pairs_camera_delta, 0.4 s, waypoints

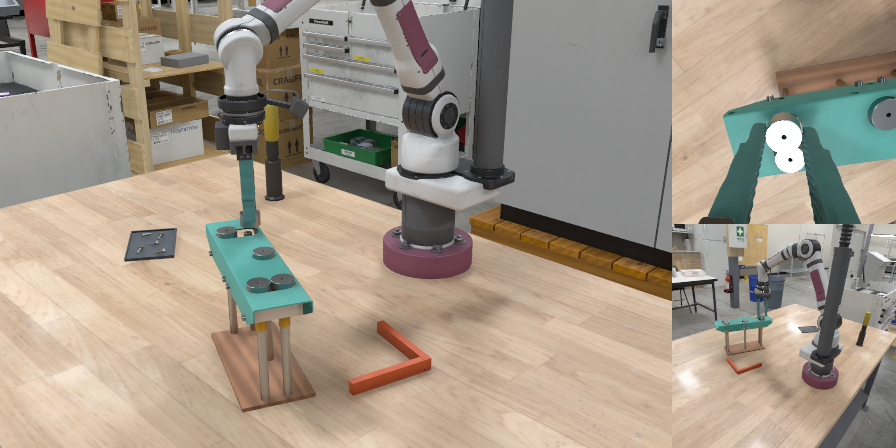R -130 -22 1137, 2 93 37, 8 37 -93, 30. Camera 600, -2 -93 -36

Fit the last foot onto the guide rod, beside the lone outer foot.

position x=-4 y=+5 z=+1 rotation rx=-0.2 ry=+0.1 rz=-0.2 grip=-30
